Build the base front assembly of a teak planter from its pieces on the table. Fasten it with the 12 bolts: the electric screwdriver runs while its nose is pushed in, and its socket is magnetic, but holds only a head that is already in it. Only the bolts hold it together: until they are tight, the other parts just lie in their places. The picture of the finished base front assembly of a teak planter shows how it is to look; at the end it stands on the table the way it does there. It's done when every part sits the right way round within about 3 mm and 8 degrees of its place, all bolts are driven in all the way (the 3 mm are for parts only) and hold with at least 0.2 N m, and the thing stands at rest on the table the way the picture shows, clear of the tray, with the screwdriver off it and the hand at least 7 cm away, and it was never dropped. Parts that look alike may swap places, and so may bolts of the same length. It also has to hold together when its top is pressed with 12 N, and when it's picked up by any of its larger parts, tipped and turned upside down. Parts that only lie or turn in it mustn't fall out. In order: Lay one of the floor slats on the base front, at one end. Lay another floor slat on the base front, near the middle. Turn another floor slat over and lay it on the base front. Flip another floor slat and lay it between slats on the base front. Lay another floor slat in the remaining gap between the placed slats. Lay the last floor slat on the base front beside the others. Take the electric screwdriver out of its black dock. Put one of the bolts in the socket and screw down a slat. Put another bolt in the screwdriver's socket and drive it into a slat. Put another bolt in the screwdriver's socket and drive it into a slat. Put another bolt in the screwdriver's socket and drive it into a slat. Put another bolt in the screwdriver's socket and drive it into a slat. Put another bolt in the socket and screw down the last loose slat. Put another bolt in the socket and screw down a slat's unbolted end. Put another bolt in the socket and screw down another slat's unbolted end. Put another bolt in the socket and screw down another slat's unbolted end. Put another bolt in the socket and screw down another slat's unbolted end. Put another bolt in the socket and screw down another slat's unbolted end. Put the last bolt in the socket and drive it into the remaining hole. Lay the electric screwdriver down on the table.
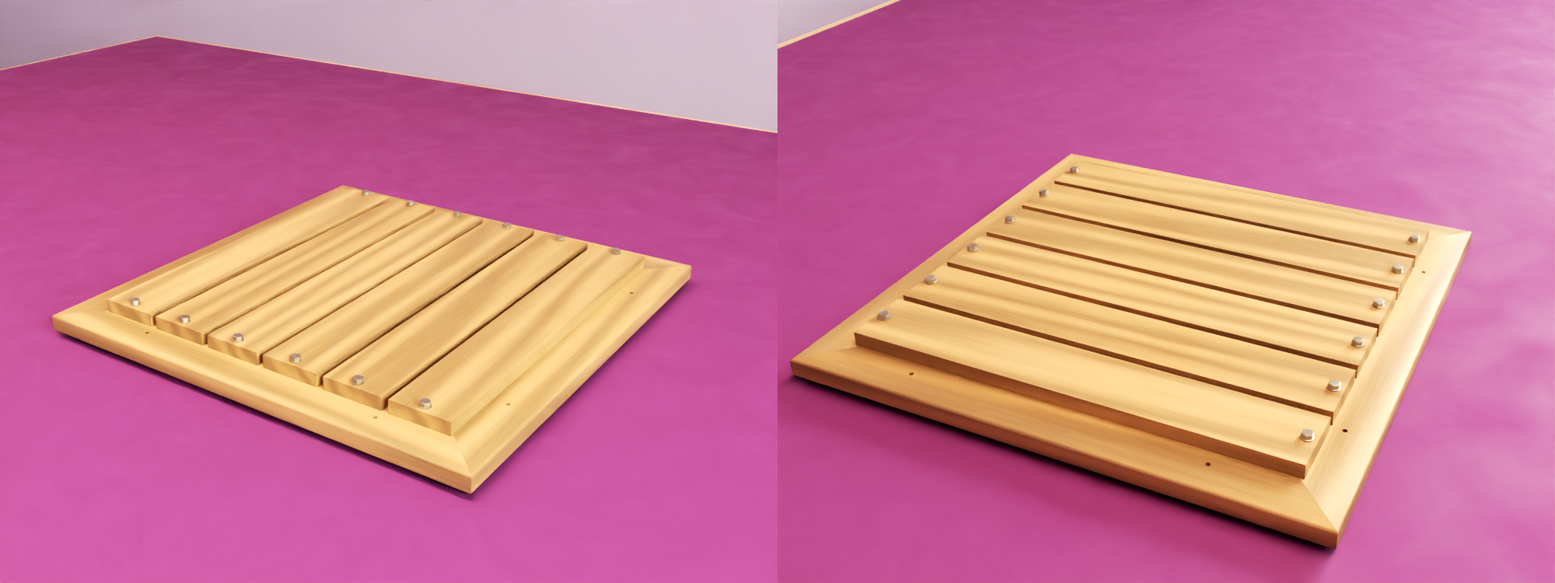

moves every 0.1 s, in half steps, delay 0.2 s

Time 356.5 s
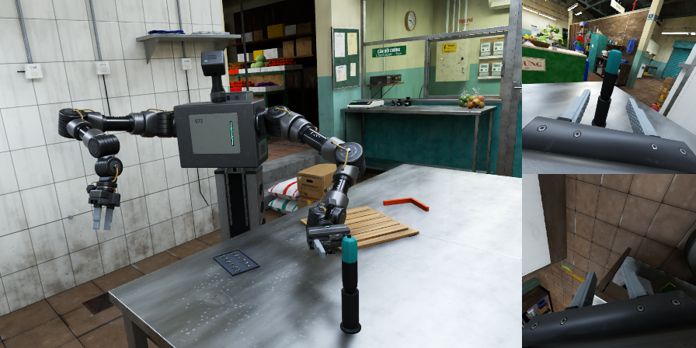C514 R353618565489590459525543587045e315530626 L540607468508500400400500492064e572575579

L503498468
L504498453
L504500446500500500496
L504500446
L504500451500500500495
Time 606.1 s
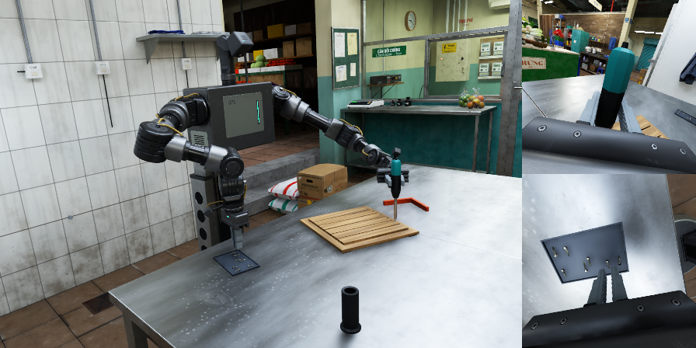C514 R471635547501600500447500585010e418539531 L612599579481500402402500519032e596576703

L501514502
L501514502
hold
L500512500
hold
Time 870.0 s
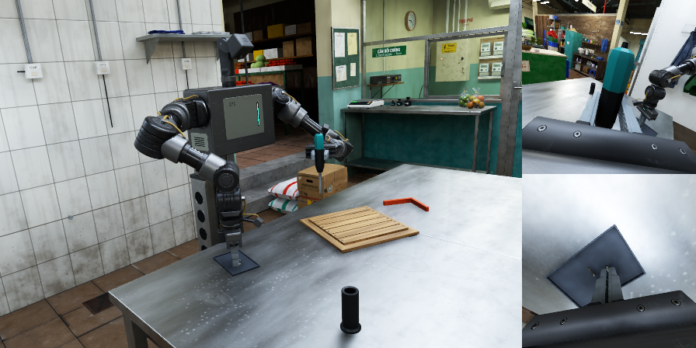C514 R470642530500600500515500401002e420536531 L546572585481500402402500519032e588591708

hold
hold
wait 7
R498492501
R498476501 L500500500
R505458503501500497500 L500500500
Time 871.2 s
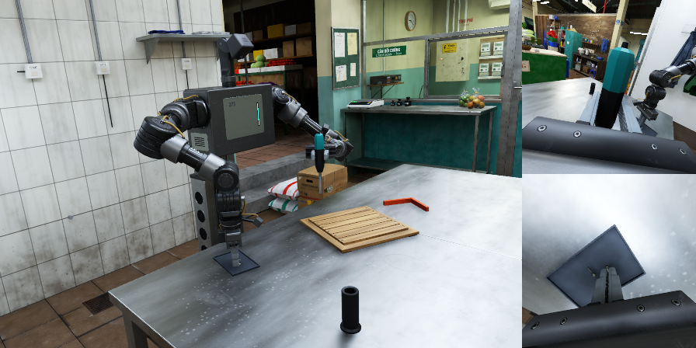C514 R470642530500600500515500401002e420536531 L546572585481500402402500519032e588591708

R514448510503500495500 L500502500
R532454524504498484500
R554472540506496473500 L501502502
R573486555510496464500 L500502500
R588490567512496457500 L500504500
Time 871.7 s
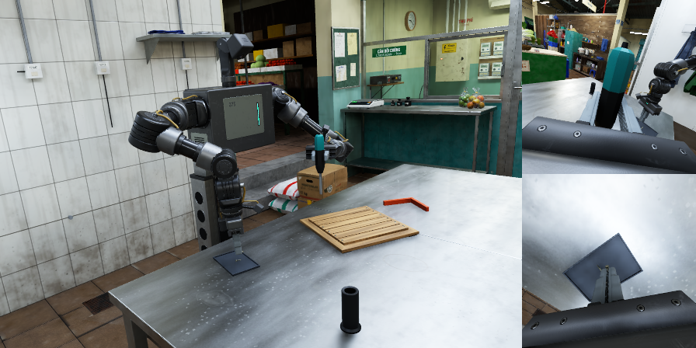C514 R476632534511599502516501401002e415532531 L546573585481500402402500519032e587591708

R595488571512494452500e476528505 L500506500
R596488573514494450500 L500506500e495500504
R596486573513494448500e485542507 L500504500
R594486574511496448500 L498510501
R598480572511496448500 L500504500
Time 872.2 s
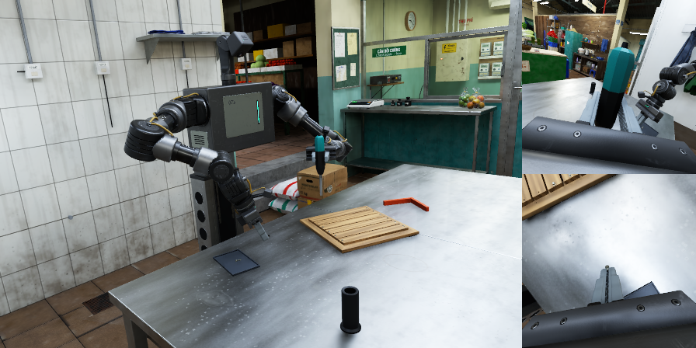C514 R499629552548587514522504402002e411540532 L546575585481500402402500519032e586592709

R593484572514496450500 L501508502
R594482574513494448500 L501506502
R594482574511494448500e529578518 L501506502
R591482572511496448500 L500504500
R589482571511496448500 L500504500
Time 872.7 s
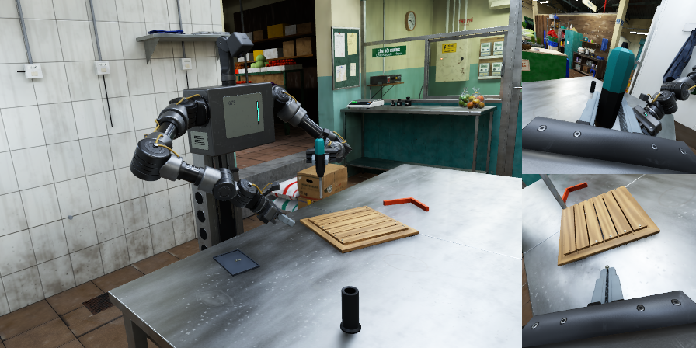C514 R524624570579556525528504404002e415557535 L546577585481500402402500519032e586592710

R586482570512496450500
R581484565511496453500e559584541 L498502501
R568486557509496460500 L498502501
R548490542508498470500 L500502500
R529492527505500482500 L500500500
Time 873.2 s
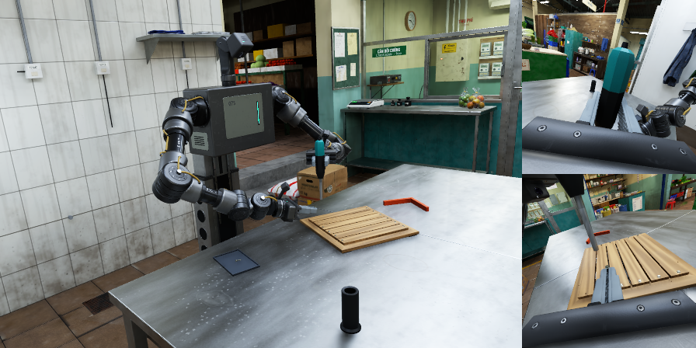C514 R544620587593518532533500405002e428577544 L546578585481500402402500519032e585593710

hold
R501498504
hold
hold
hold
hold
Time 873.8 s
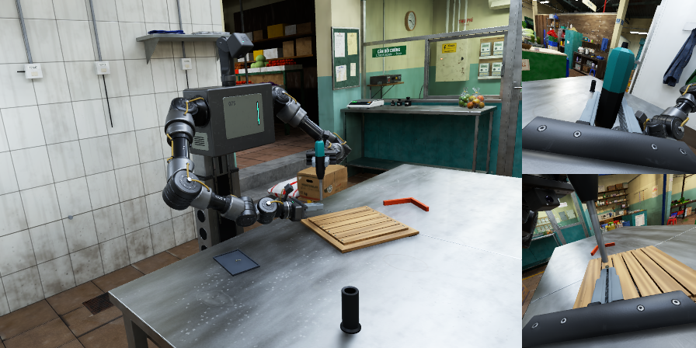C514 R548619590594510532533500405002e431582547 L546578585481500402402500519032e585593710

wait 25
L500502500
L500506500
L498508501
L499506503
L499506503
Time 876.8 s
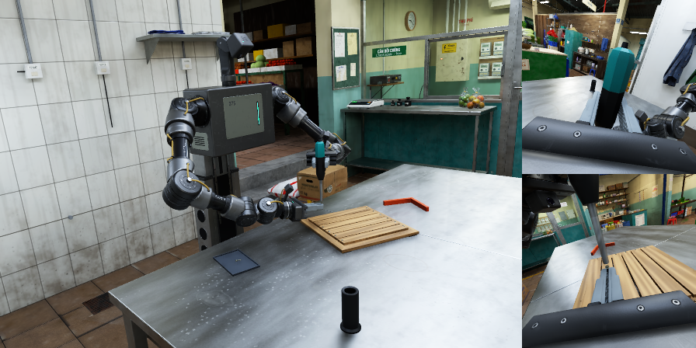C514 R548619590594510532533500405002e431582547 L546579585481500402402500519032e585594710

L501504502
L500502500
hold
hold
hold
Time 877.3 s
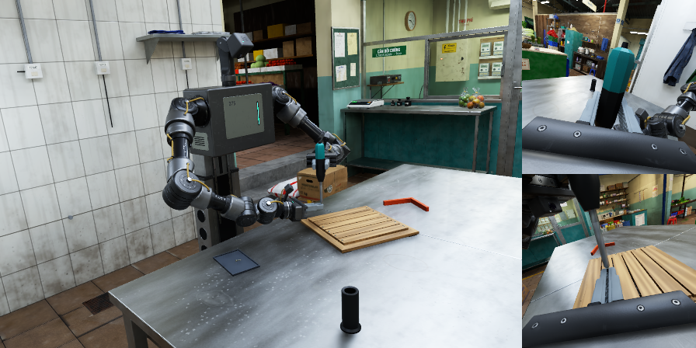C514 R548619590594510532533500405002e431582547 L546580585481500402402500519032e584594711

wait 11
L498502501
L498506501
L498510501
L500510500
L500510500
L501510502
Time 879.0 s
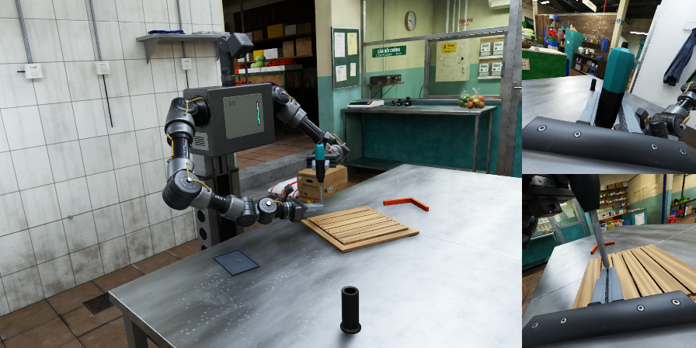C514 R548619590594511532532500405002e431582547 L546581585481500402402500519032e584595711

hold
hold
L500502500
L500498500
L500496500
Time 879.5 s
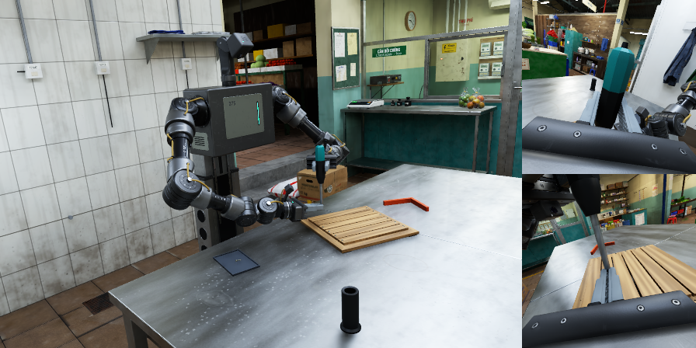C514 R548619590594511532533500405002e431582547 L547582585481499402402500519032e583595711

L500496500
hold
hold
hold
hold
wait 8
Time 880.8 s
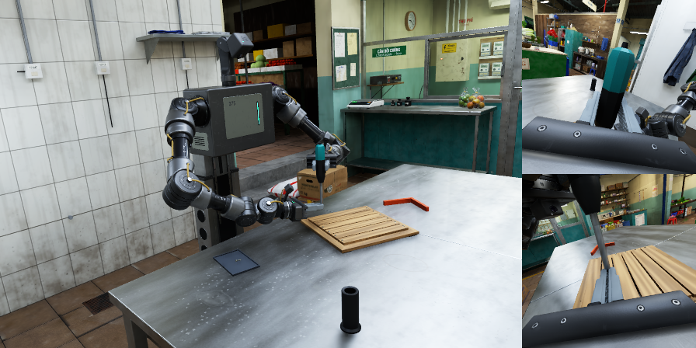C514 R548619590594510532533500405002e431582547 L547581585481500402402500519032e584595711

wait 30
R500500500500500500514
R500500500500500500508
hold
hold
R494500500 L498496501
R479498494 L498494501
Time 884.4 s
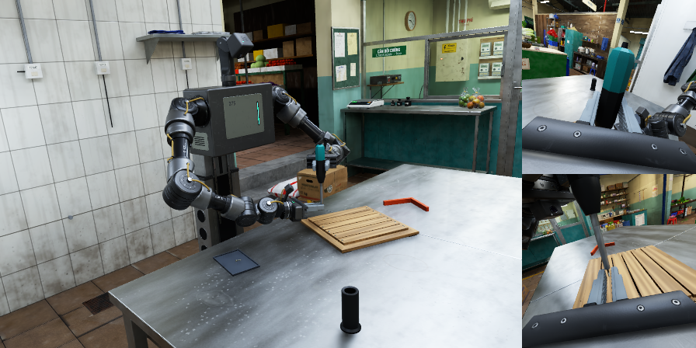C514 R548619590594510532533500405010e431582547 L547582585481500402402500519032e584595711

R463496488503500501500 L498494501
R448494480509502508500 L498492501
R441498472515506516500 L498490501
R448502468527510527500 L500490500
R456506467536514537500 L501492502
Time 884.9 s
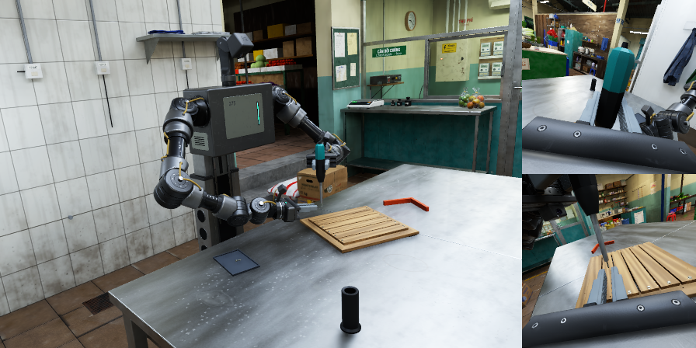C514 R538618586594514531530507405010e421578544 L546580585481500402402500519032e584594710

R459506469542516541500 L501492502
R456508467543518545500e468448476 L499494503
R454508466543520545500 L496498501
R453508464543522545500 L496502501
R454508466543526545500 L496504501
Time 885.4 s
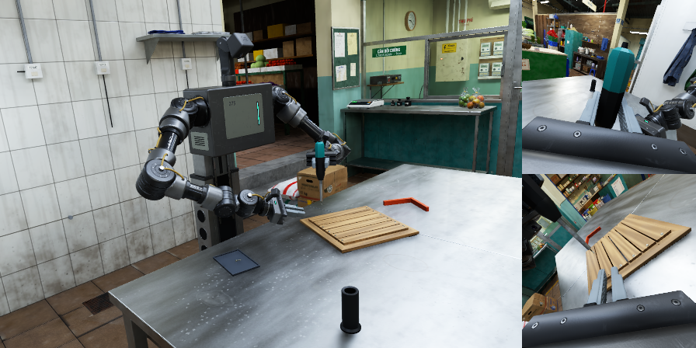C514 R527620577589537527507548412010e411567539 L546579585481500402402500519032e584594710

R454506466541528544500 L497506503
R454506466538532543500 L497508503
R454508466538534543500 L497508503
R453508464536538543500e494454487 L494510502
R453506464534540544500 L494514502
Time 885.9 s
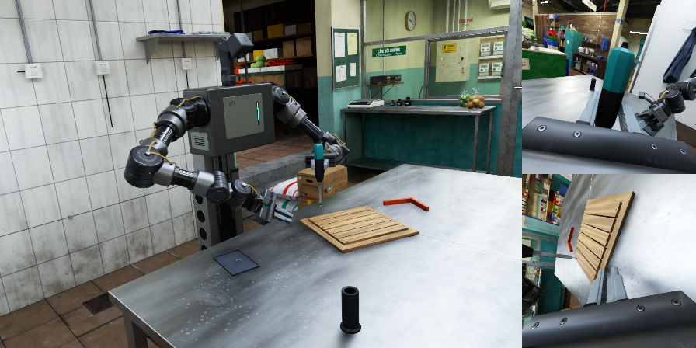C514 R516622570578558523468569435010e406558536 L546581585481500402402500519032e584595711

R451506465531542541500 L495516504
R451506465529544541500 L493516504
R451506465527546540500 L493516504
R453506464524548539500 L493518504
R451506465523550539500 L493518504
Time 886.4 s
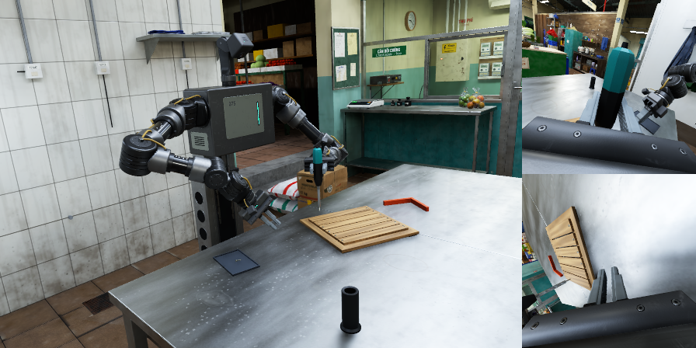C514 R503624559559579516424561480010e405547534 L544585586481500402402500519032e581598712

R451504465520552538500 L493518504
R452504467518552536500 L495516504
R452504467515554535500e521474494 L497516503
R451506465511556534500 L497514503
R453506464508558533500 L499512503
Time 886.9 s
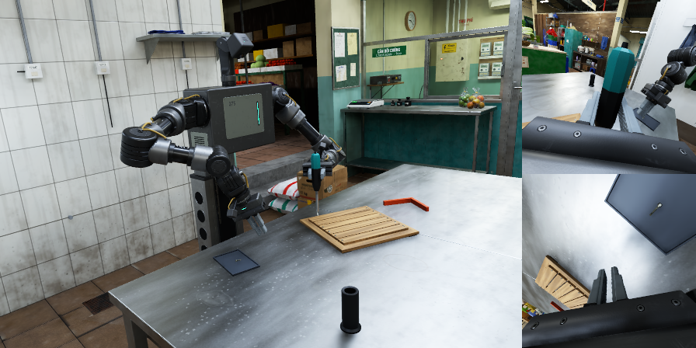C514 R490626550537592509410533528010e407541532 L543590587481500402402500519032e579600714

R451506465506558532500 L498512501
R451504465504558532500 L498510501
R455502468501554531500 L498510501
R458504473500550527500 L500510500
R466516479501540523500 L500508500
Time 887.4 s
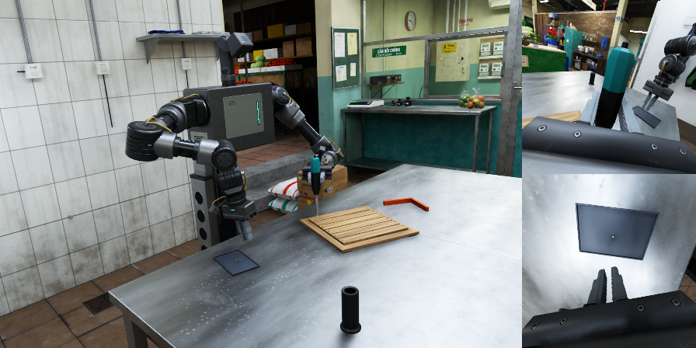C514 R478627541513599501430508571010e413538531 L542594587481500402402500519032e577601715

R477528486501528516500e525506499 L498506501
R487538491500516508500 L498504501
R495540497 L500502500
R498524501 L501500502
R500508500
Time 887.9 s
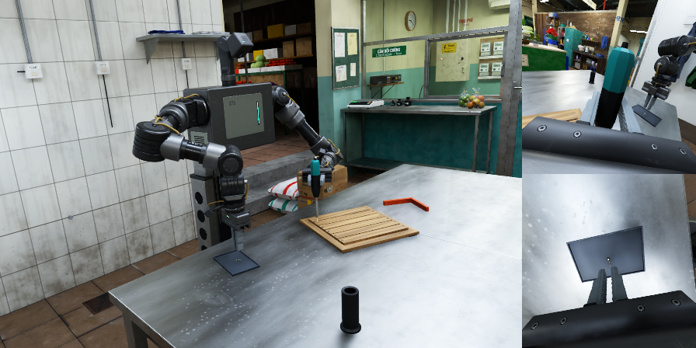C514 R472634537501600500448500585010e417540531 L542596587481500402402500519032e576601715

hold
hold
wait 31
L498502501
L499504503
L499506503
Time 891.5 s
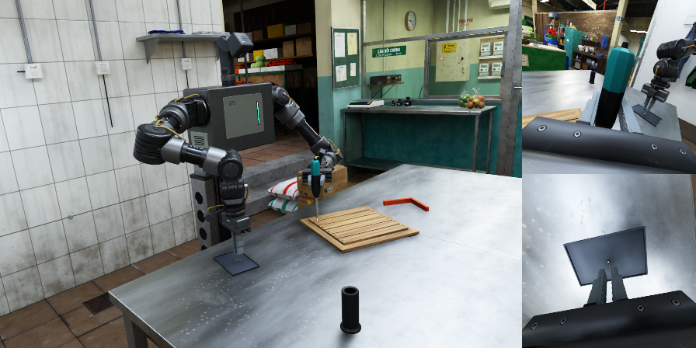C514 R472635537501600500448501585010e417541531 L542596587481500402402500519032e576601715

L500504500
L500504500
L498504501
L499504503
L498502501
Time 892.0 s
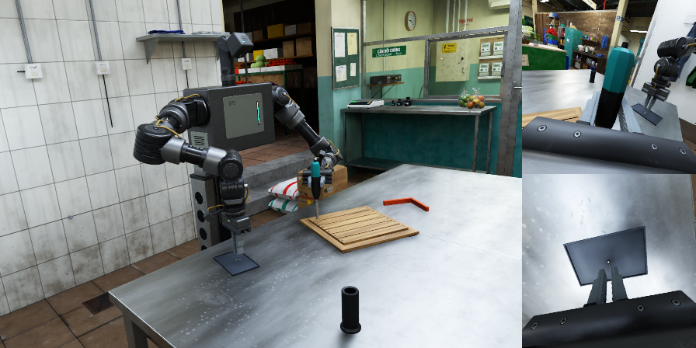C514 R472635537501600500448501585010e417541531 L542598587481500402402500519032e576602716

hold
hold
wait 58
L501502502
L501508502
L500514500
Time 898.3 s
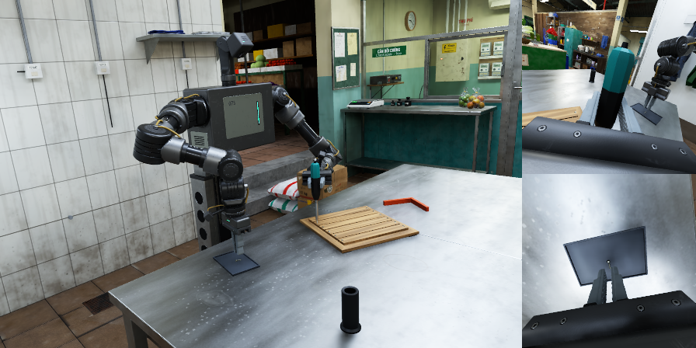C514 R472635537501600500448501585010e417541531 L542598587481500402402500519032e575602716

L498514501
L498512501
L500514500
L500512500
hold
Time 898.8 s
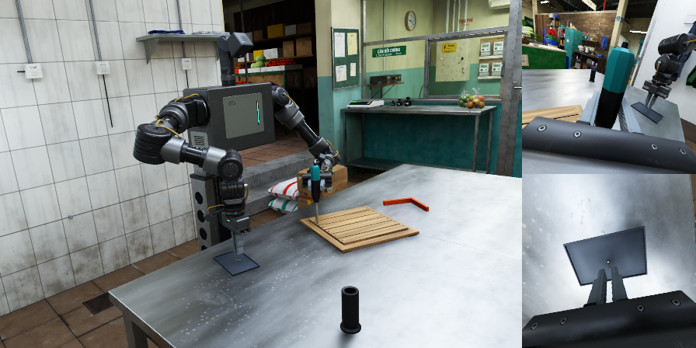C514 R472635538501600500448501585010e417541531 L542601587481499402402500519032e574603716

hold
hold
hold
hold
R503510501 L500510500
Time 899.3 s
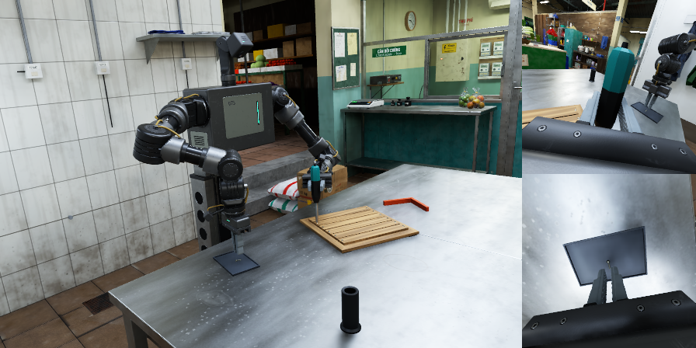C514 R472635537501600500448501585010e417541531 L542601587481499402402500519032e574603716

R503522503
R503530503
R502528499
R500522500 L500510500
R500516500
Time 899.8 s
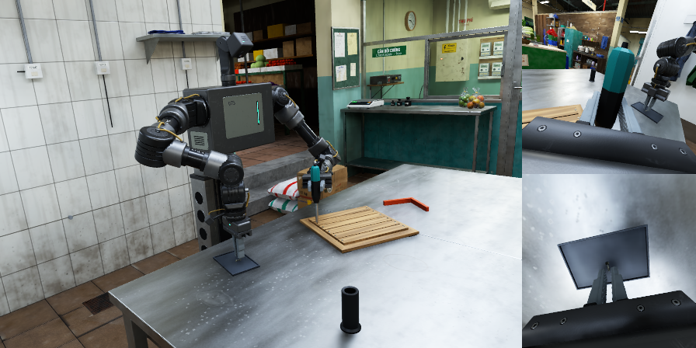C514 R473640538501600500448500585010e418544532 L542601587481499402402500519032e574603716

R500510500
hold
R499502498500500500497
L499512498
R501502497
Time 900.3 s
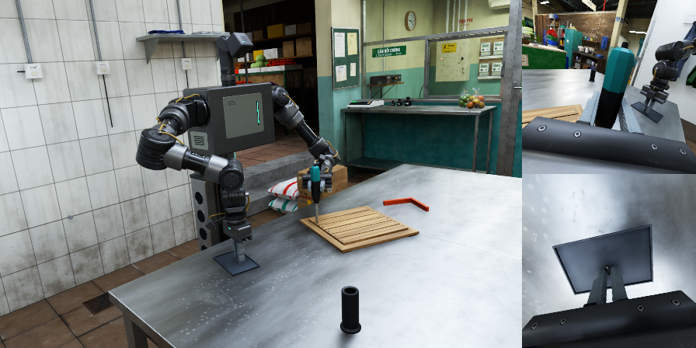C514 R473642538501600500447501585008e419545532 L542601588481499402402500519032e574603716

R502502499500500500497 L500510500
hold
hold
hold
L500512500
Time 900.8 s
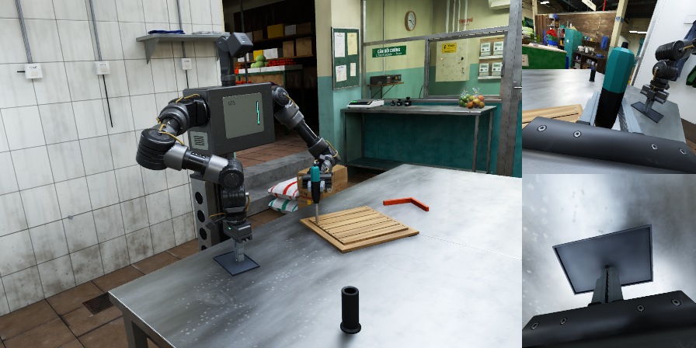C514 R473642538501600500448501585002e419545532 L542602588481499402402500519032e574603716

R499502498500500500505
hold
hold
hold
hold
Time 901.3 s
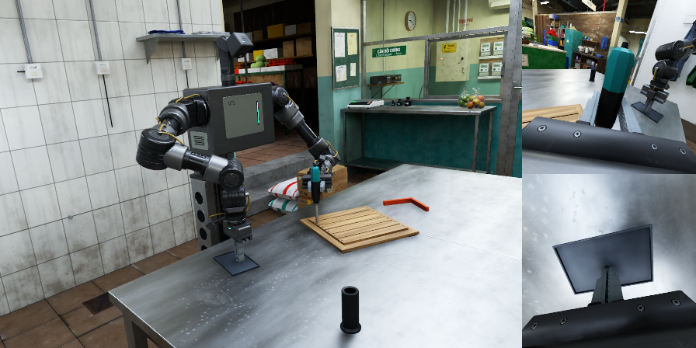C514 R473642538501600500448501585002e419545532 L542602588481499402402500519032e574603716

hold
hold
hold
hold
L500512500
